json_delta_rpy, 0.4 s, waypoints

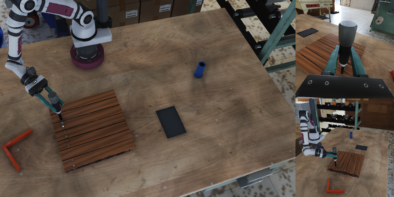R 354 -189 164, 81 51 -30, 53 -85 0, 29. Camera 1003 -117 1210, -47 24 -85, 32 94 8

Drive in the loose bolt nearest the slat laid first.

{"arm": {"position": {"x": 0.0, "y": 0.0, "z": 3.0}, "rotation": {"roll": -0.4, "pitch": 0.1, "yaw": 0.0}, "grip": 0.00}}
